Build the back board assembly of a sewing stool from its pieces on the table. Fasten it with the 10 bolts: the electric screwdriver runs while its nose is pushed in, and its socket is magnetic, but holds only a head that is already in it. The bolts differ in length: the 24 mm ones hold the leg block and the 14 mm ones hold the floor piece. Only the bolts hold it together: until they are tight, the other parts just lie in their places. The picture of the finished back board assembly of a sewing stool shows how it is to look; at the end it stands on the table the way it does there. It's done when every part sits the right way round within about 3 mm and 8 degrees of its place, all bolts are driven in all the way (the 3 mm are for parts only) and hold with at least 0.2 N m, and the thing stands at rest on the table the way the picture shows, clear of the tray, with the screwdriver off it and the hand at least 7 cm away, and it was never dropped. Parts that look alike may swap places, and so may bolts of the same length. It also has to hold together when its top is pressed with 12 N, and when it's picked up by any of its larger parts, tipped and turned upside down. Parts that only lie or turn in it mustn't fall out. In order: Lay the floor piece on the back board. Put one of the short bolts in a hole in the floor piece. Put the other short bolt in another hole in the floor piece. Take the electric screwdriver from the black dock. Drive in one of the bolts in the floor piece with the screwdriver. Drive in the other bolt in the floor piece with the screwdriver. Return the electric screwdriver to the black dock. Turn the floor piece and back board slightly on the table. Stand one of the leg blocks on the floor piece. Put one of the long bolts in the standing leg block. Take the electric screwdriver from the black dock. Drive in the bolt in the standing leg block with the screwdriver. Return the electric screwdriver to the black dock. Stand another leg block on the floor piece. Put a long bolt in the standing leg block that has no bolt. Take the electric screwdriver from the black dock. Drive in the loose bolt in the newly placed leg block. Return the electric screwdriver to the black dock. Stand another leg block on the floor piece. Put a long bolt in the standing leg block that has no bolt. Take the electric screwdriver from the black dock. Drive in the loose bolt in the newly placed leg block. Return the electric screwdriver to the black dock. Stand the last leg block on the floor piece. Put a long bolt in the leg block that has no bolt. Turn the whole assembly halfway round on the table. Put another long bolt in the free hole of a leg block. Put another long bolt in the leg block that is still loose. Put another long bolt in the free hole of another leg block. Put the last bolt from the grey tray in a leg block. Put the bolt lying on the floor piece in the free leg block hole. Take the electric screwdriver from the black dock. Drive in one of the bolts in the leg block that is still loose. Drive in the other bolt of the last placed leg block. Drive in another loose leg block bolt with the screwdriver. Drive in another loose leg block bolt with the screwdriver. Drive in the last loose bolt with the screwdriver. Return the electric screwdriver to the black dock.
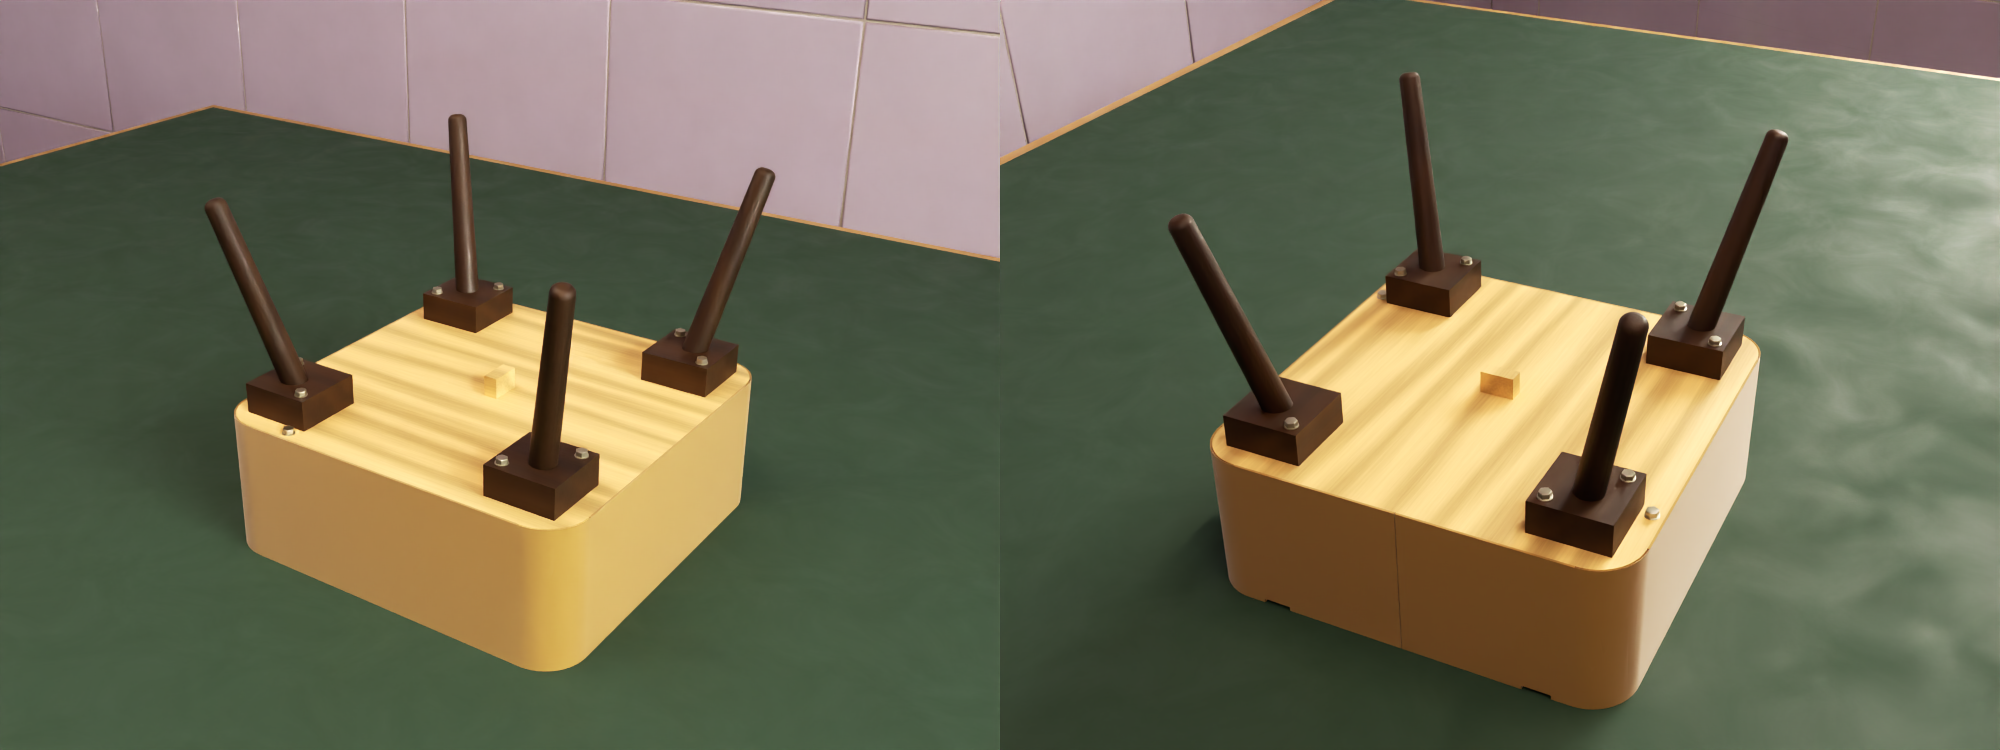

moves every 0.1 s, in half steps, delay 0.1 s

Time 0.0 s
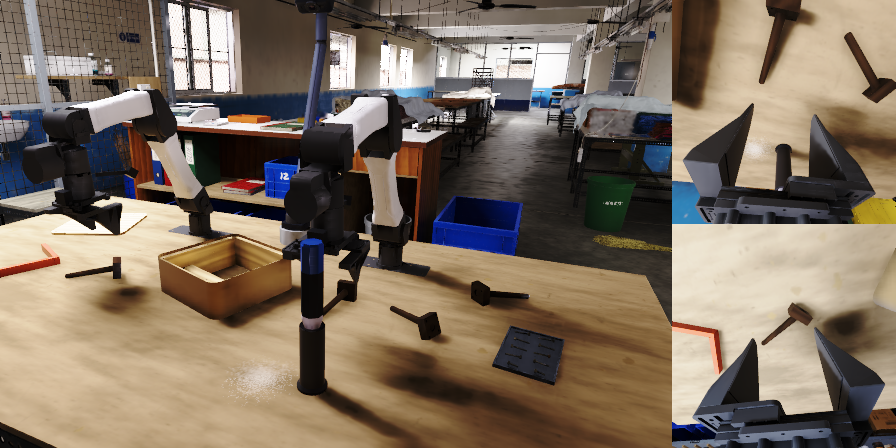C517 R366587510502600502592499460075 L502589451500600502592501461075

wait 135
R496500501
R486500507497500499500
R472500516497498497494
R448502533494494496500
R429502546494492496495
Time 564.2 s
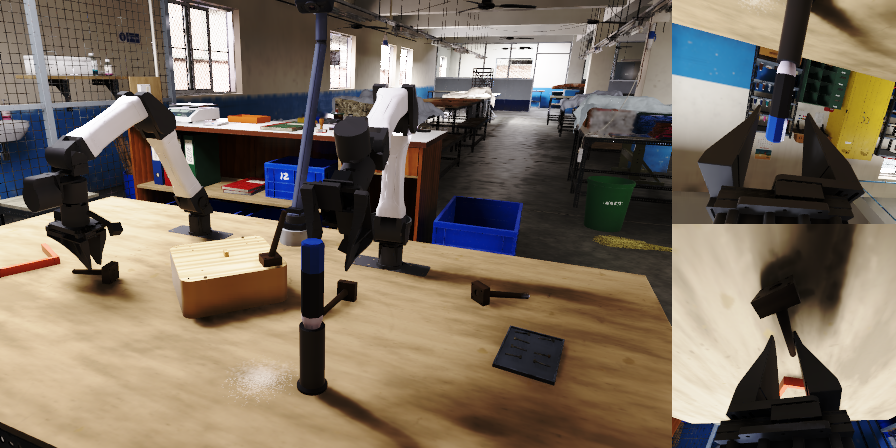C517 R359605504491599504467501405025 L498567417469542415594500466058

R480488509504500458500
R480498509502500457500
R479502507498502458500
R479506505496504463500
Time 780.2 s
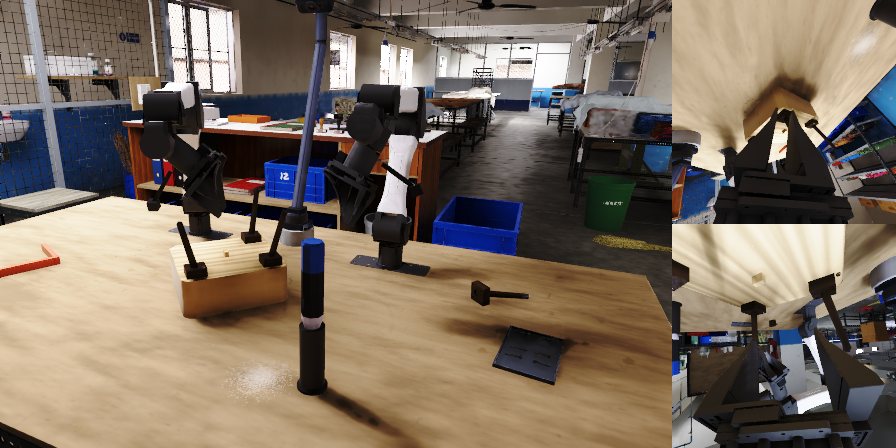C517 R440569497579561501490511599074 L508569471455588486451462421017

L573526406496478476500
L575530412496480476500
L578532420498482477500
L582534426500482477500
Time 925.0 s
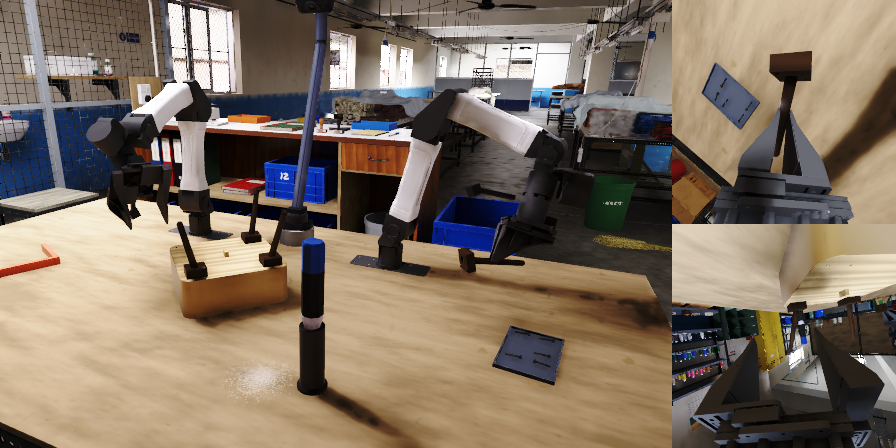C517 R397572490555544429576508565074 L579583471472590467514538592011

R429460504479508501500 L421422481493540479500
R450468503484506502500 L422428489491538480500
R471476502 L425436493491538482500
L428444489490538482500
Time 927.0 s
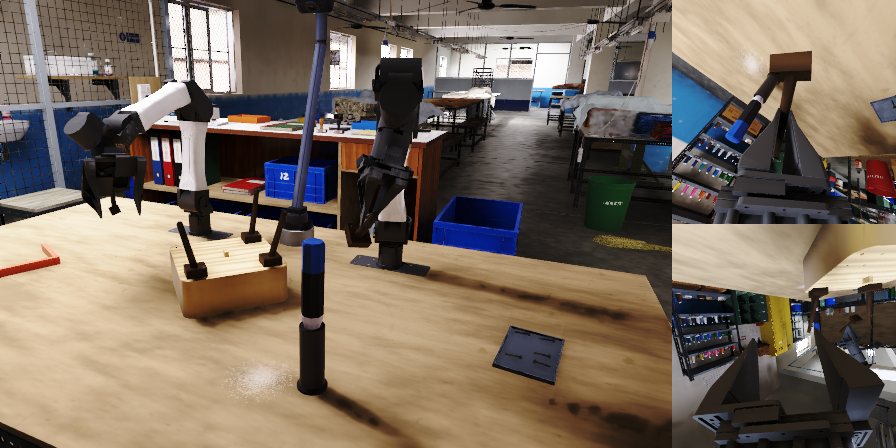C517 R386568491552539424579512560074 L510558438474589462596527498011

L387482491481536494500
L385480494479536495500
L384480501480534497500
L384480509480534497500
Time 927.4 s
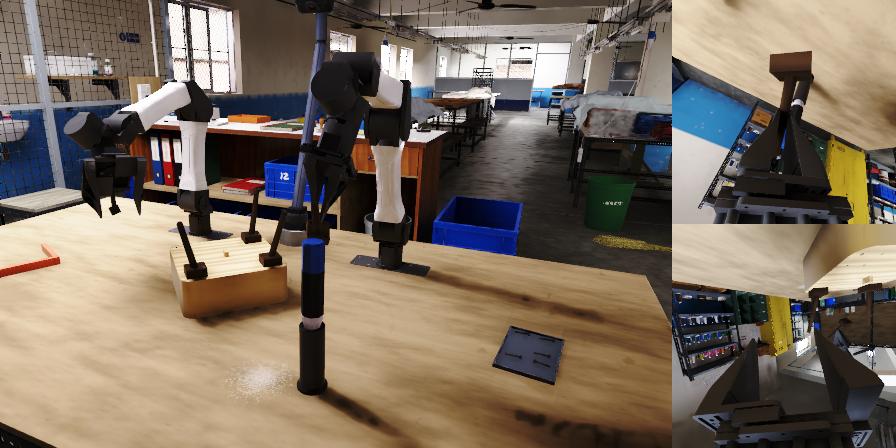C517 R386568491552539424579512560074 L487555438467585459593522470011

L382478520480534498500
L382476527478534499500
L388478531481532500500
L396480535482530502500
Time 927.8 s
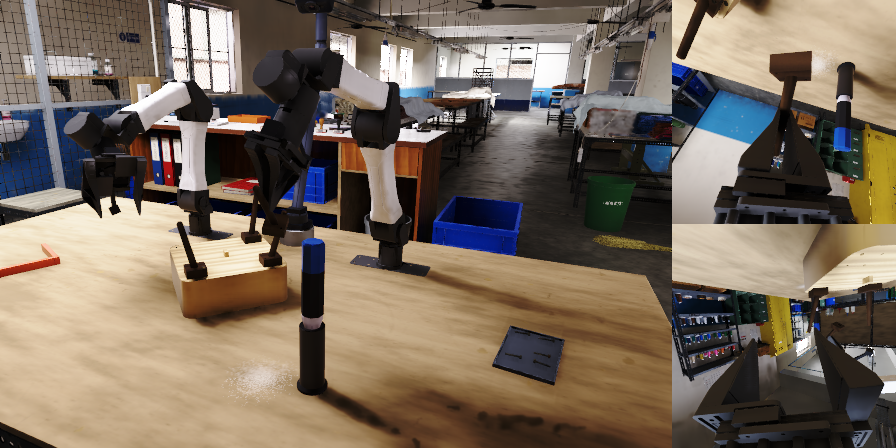C517 R386568491552539424579512560074 L466551444459581458585517449011

L398480542482530502500
L397478551482530502500
L395476558482530504500
L401476561483528506500
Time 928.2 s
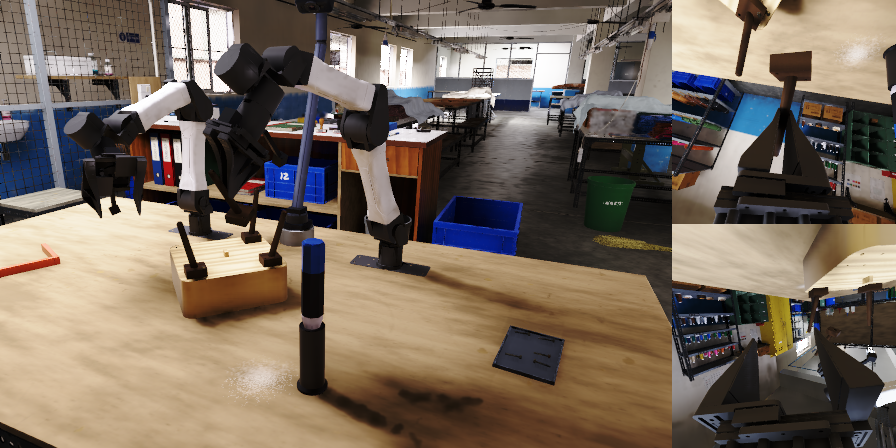C517 R386568491552539424579512560074 L450548452451577459575513435011

L406476563483528506500
L406476565481528507500
L410482570482530509500
L419490571482532510500
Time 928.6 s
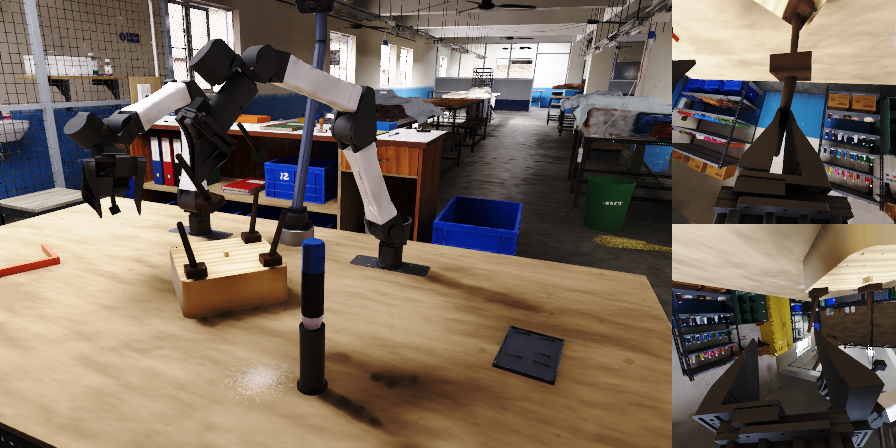C517 R386568491552539424579512560074 L433545465441571462561509421011

L425510569482534510500
L433530568484534510500
L441538572482538510500
L448540576480540516500
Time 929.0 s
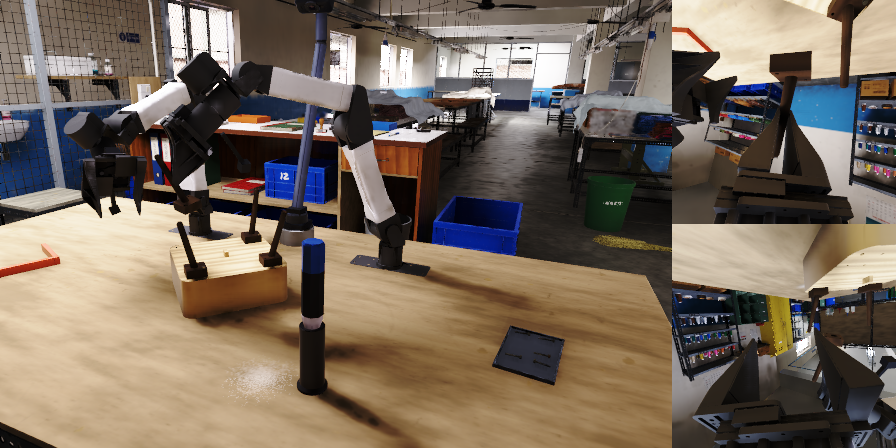C517 R386568491552539424579513560074 L419549478430564469543504410011

L458542580479540518500
L469548585479540518500
L480552581480536516500
L491554575482534515500
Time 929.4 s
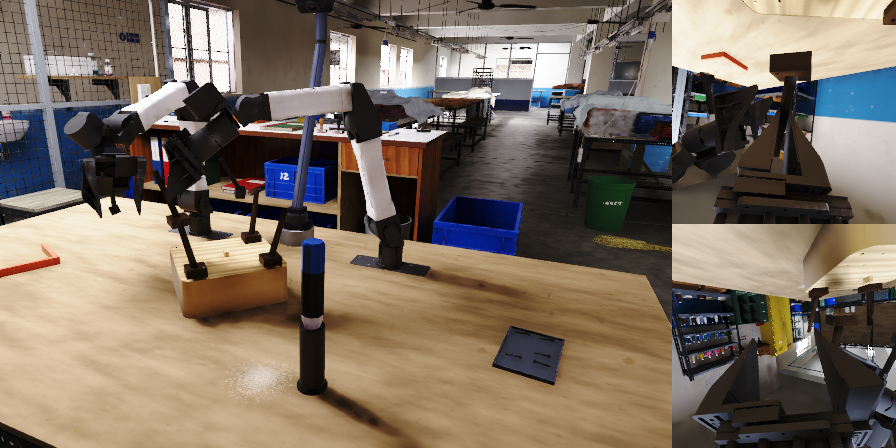C517 R386568491552539424579513560074 L411562494418554482518494402011

L497544558487526511500
L501532540493518509500
L502526523496510506500
L502530512496504501500
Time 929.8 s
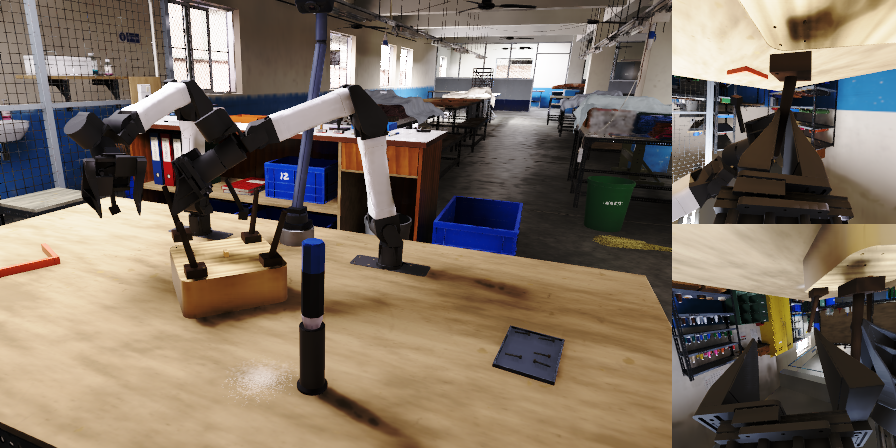C517 R386568491552539424579513560074 L410571501414550489507489401011

L501522508498502501500
L498512507
L496506506
L498506505
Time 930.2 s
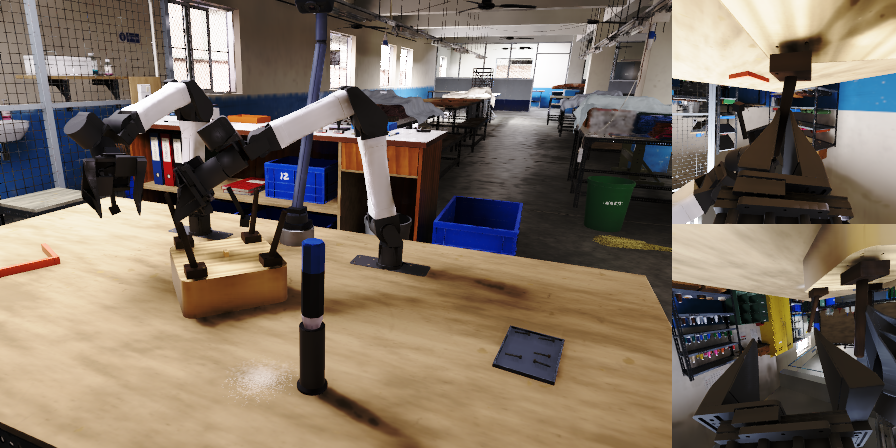C517 R386568491552539424579513560074 L411574502414550489507489401011

hold
hold
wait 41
L501504502499500503500
L501502502
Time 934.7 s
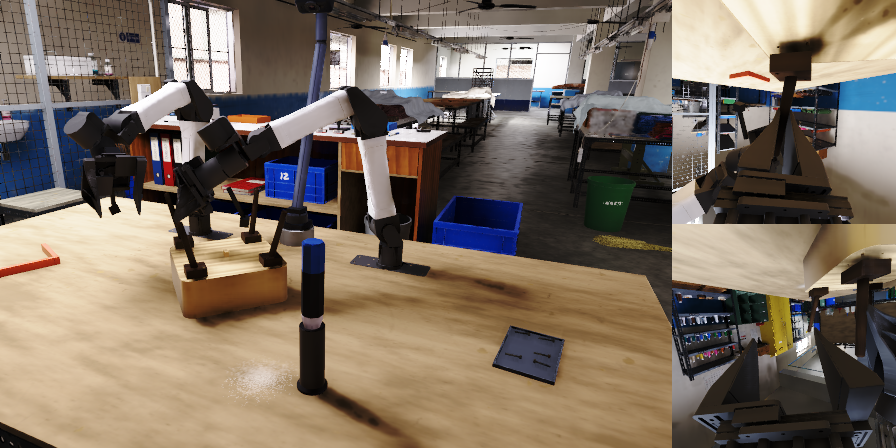C517 R386568491552539423579513560074 L411574502414550489506489401011

L502500506499500503500
L502498506
L501502504
L501506502498500501500
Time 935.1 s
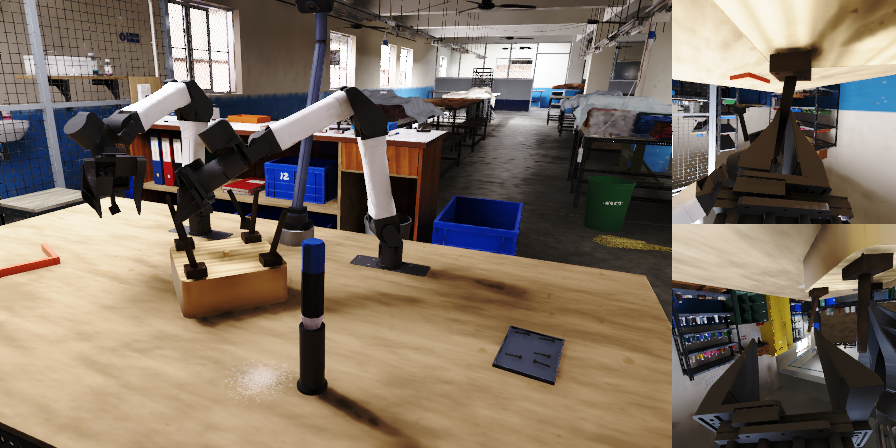C517 R386568491552539423579513560074 L411576502414550489506489401011

L503512503499500498500
L508522504501500496500
L512530504501500491500
L515534505
L513532506503500490500
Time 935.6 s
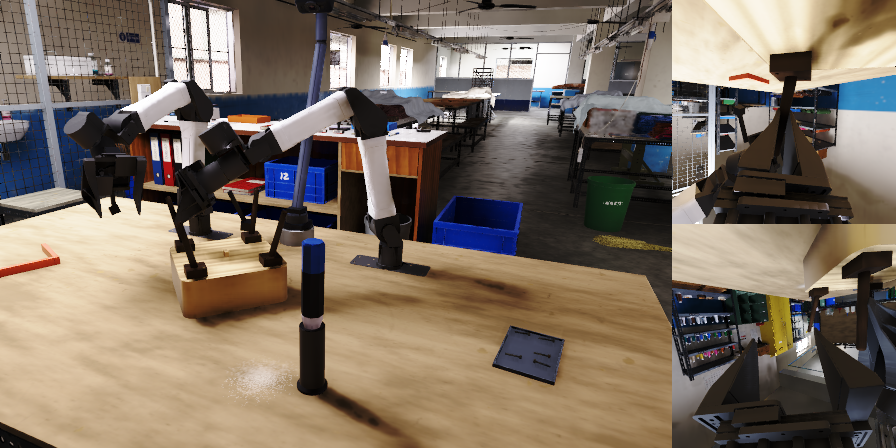C517 R386568491552539423579513560074 L411577502414550488507488401011

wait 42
L510524505502500493500
L505514502501500496500
L503510503501500497500
L503510503501500497516
L503510503
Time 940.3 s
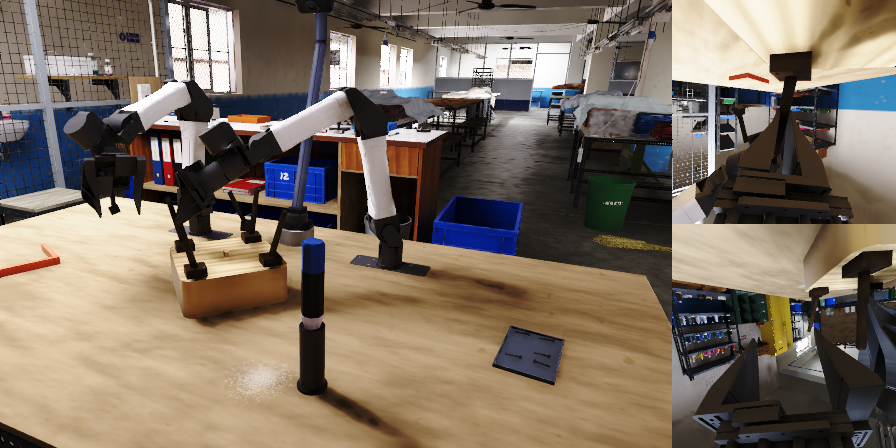C517 R386568491552538423579513560074 L411577502414549488507488401011

L502510506
hold
hold
L501508504
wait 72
L506502504
L513492502500500500500
L522482503
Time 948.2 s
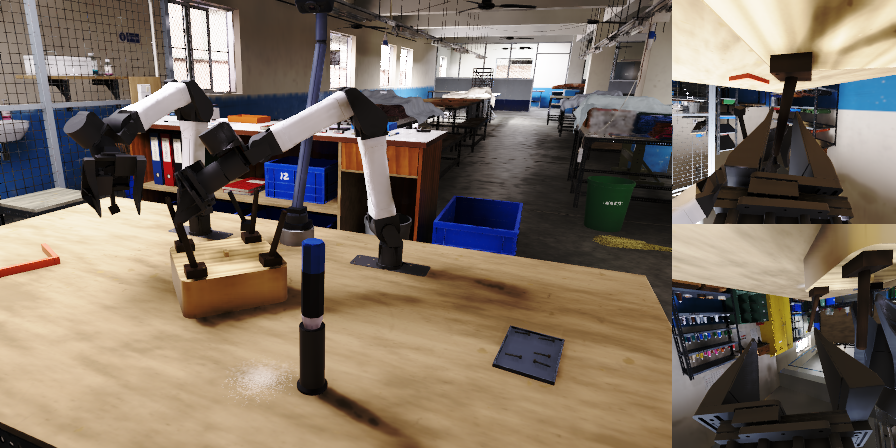C517 R386568491551538423579513560074 L411577502414550488507488401027

L533472503
L539462497502496499503
L542452487502490499500
L546452469505482496494
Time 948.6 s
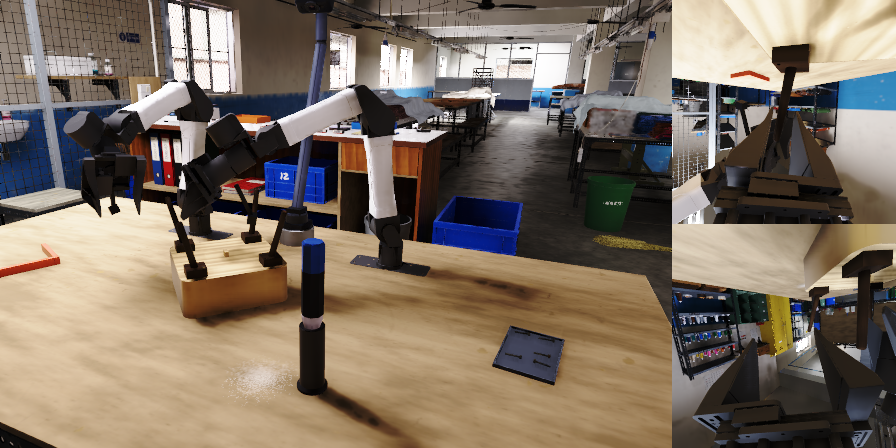C517 R386568491551538423579513560074 L416572502414550487508489401030

L548456451510472492500
L550454438511466490496
L553450435512464492500
L560446434512462492500
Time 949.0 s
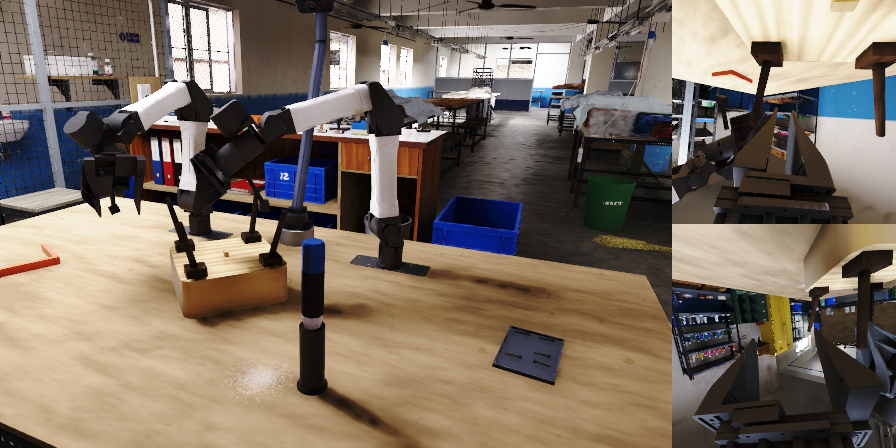C517 R386568491551538423579513560074 L425567493421557477523493403017

L567446432512460492500
L571456430513458489500
L571474426513460489500
L571488424513462489503
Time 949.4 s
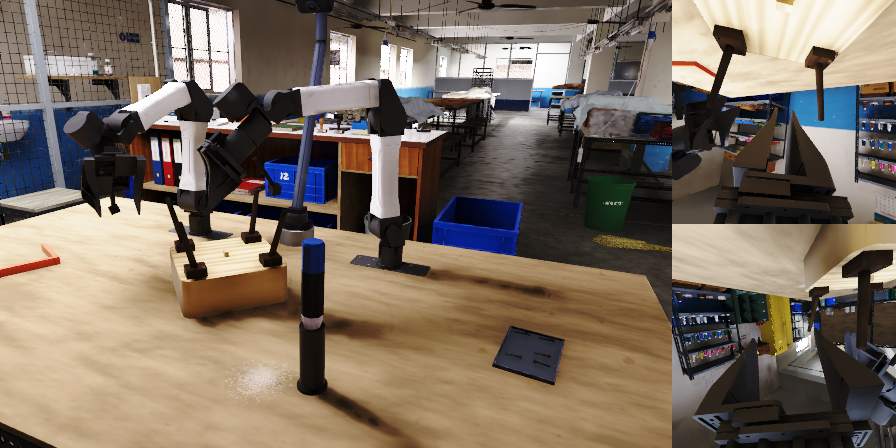C517 R386568491551538423579513560074 L437561481434566465546498411017

L564502422511466490500
L563510420512468492495
L570518416514468491500
L579520417516466490500
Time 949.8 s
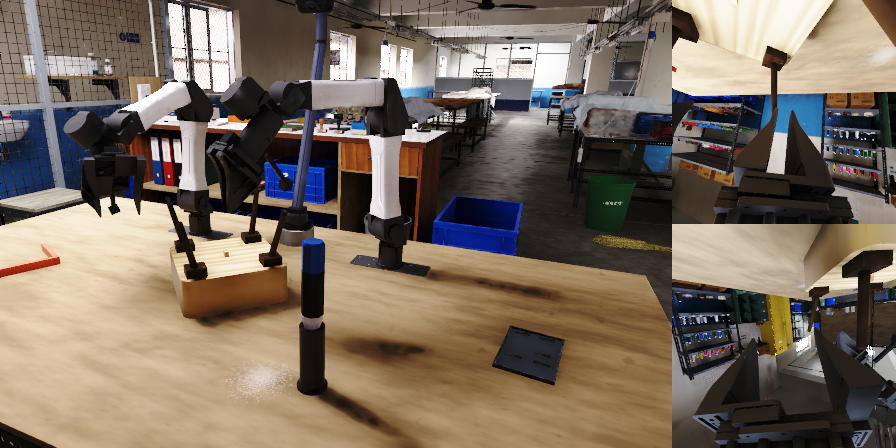C517 R386568491551538423579513560074 L449561467446572457563501423015

L585516421514466491500
L587514429514466493500
L588512437514466493500
L592514442515466495500
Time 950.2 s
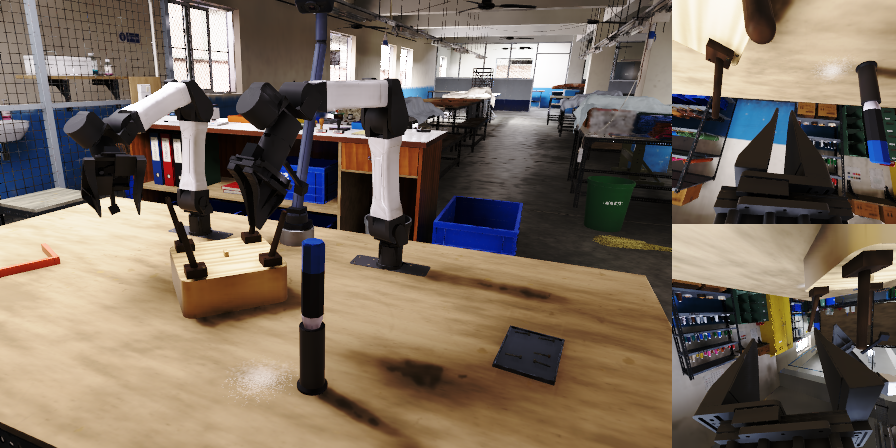C517 R386568491551538423579513560074 L465565452461579453579502438015

L596518447516466497500
L603518449518464496500
L607518454518464496500
L607516460518464498500
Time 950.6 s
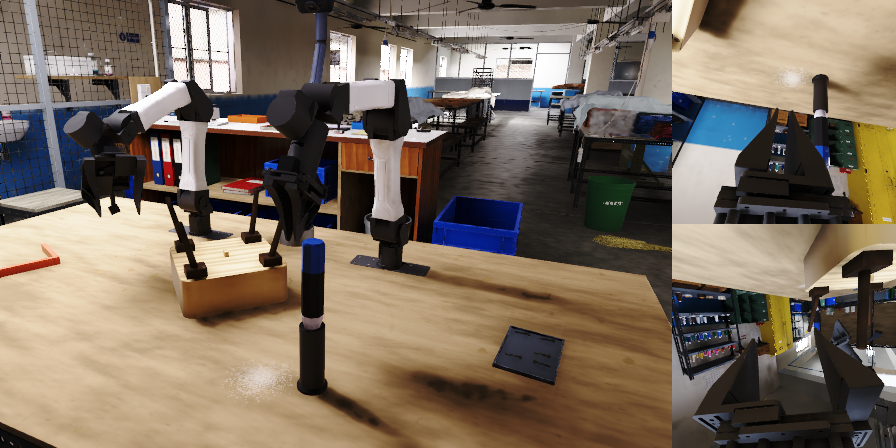C517 R386568491551538423579513560074 L487568441476585454591504460015

L602514466517466500500
L602512470517464500500
L606514477517464500500
L609514485518462502500
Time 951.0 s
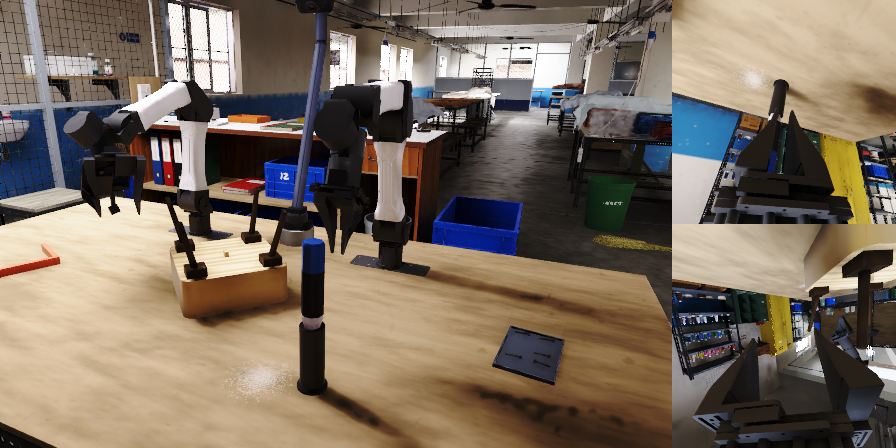C517 R386568491551538423579513560074 L507571436487590458598505482015

L607512492518464502500
L606510499518464504500
L608510504518462504500
L612512511519460506500
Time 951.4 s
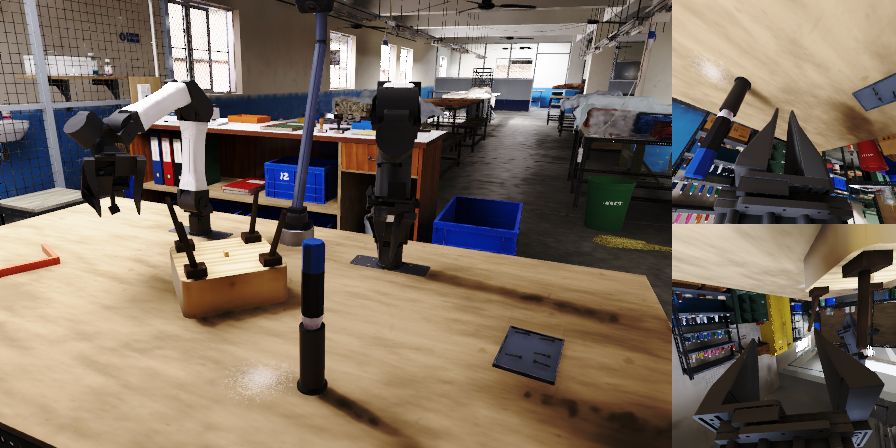C517 R386568491551538423579513560074 L525573435495594465600506502015

L610512516517460507500
L606510524518458509500
L600508530518460509500
L595510530516460509500
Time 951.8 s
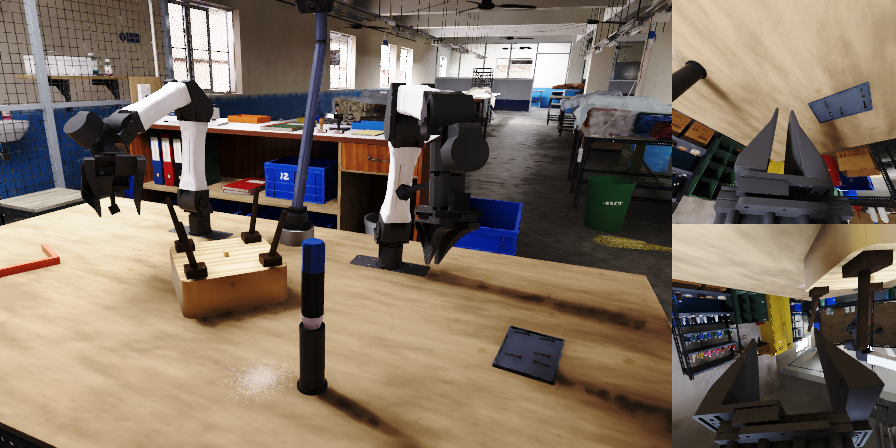C517 R386568491551538423579513560074 L545575439500597475595507529015

L594514526516460509500
L593526518516460509500
L593542505518458509500
L589556494517458507500
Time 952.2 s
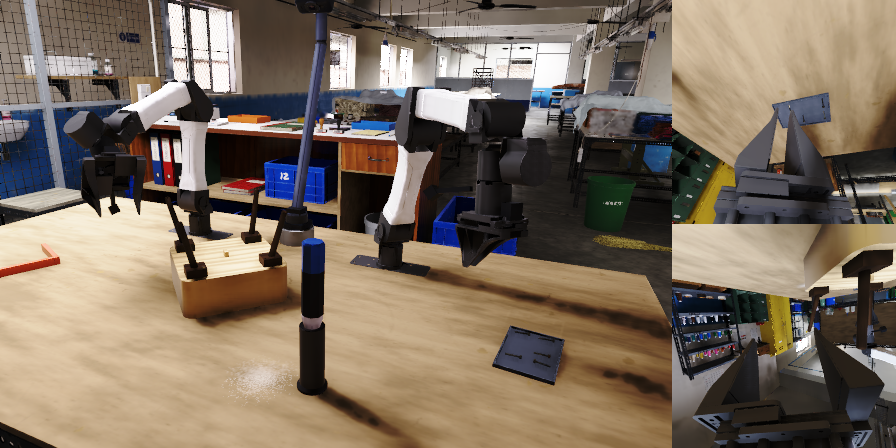C517 R386568491551538423579513560074 L566580443501599487583507555015

L583562490515460507500
L581566495515462507500
L583572500515462507500
L584576504515462507500
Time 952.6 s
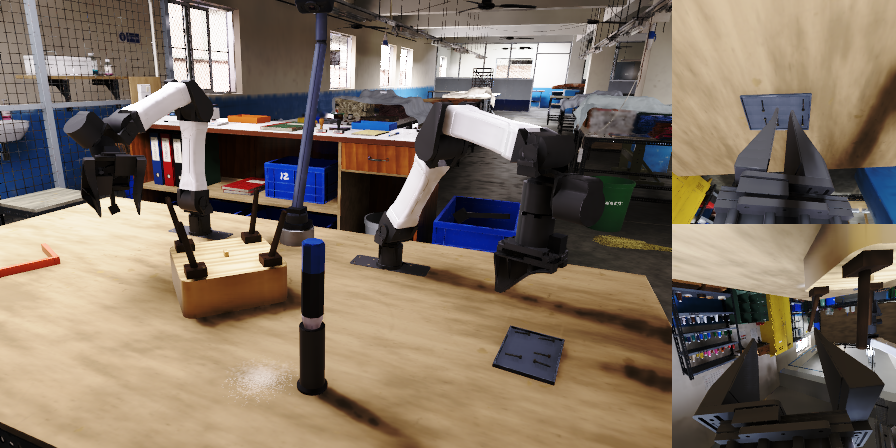C517 R386568491551538423579513560074 L579590442499600495570505572015

L580578505515464505500
L566572506512472504500
L546558505508480504500
L529542505505488502500
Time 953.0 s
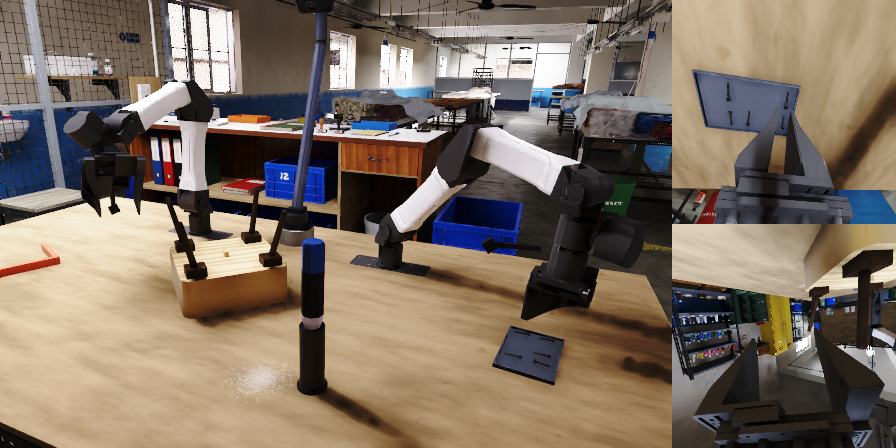C517 R386568491551538423579513560074 L591603443495600502554501584015

L517532505504492501500
L508524506504496501500
hold
hold
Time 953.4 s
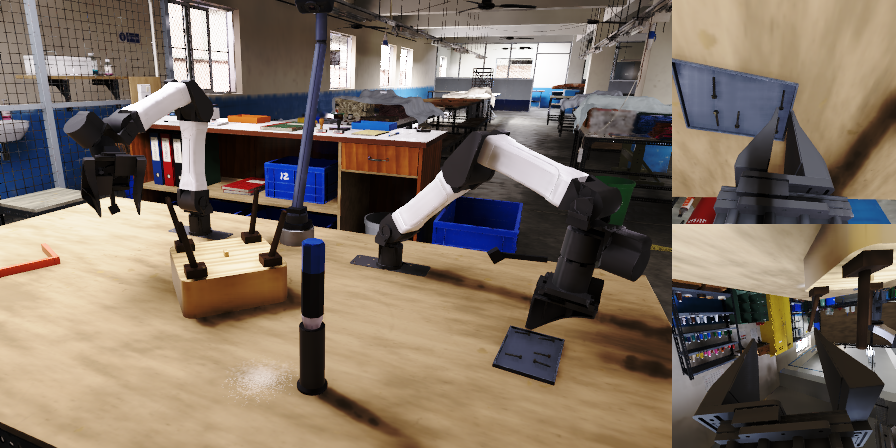C517 R386568491551538423579513560074 L593607444494600503551500586015

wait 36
L501514504503498501496
L500516500
L497518499
L497518497500496500500
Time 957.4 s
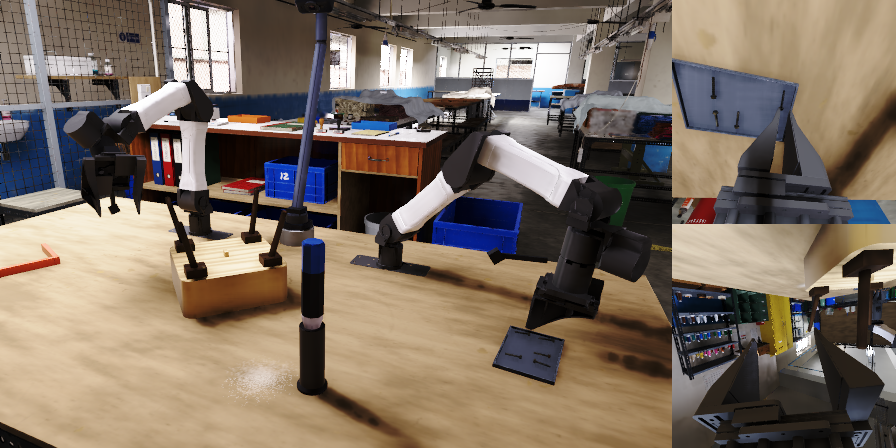C517 R386568491551538423579513560074 L593607443494600503551500586011

L496518495
L495518498
L494514496
L494514496501498502500
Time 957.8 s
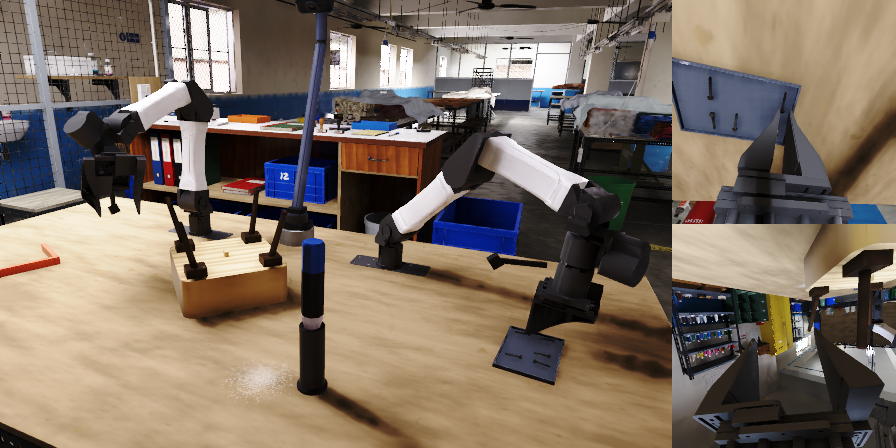C517 R386568491551538423579513560074 L593609443494600503550500586011

L492512496
L494508494
L493506492
L494506489
